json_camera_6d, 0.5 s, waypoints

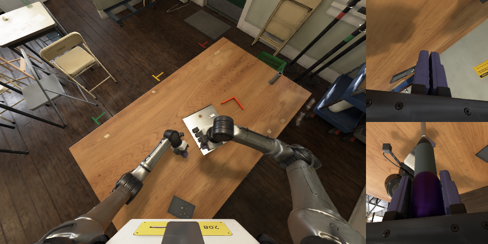R 103 100 591, -24 44 87, 33 88 -35, 36. L 16 214 794, 49 76 43, 79 -17 -59, 2. Base. Head 0 69. Camera 883, 0 -36 -93
{"right": {"position": [0.103, 0.100, 0.591], "rotation": [0.915, -0.200, 0.351, 0.326, 0.878, -0.351], "gripper": 0.036}, "left": {"position": [0.016, 0.214, 0.794], "rotation": [0.375, -0.628, 0.682, 0.790, -0.169, -0.590], "gripper": 0.002}, "base": [0.000, 0.000, 0.000], "head": [0.002, 1.200]}

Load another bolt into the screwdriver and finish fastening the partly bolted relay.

{"right": {"position": [0.086, 0.084, 0.601], "rotation": [0.915, -0.196, 0.353, 0.324, 0.878, -0.352], "gripper": 0.000}, "left": {"position": [0.027, 0.152, 0.813], "rotation": [-0.313, -0.206, 0.927, 0.680, -0.730, 0.068], "gripper": 0.000}, "base": [0.000, 0.000, 0.000], "head": [0.003, 1.200]}
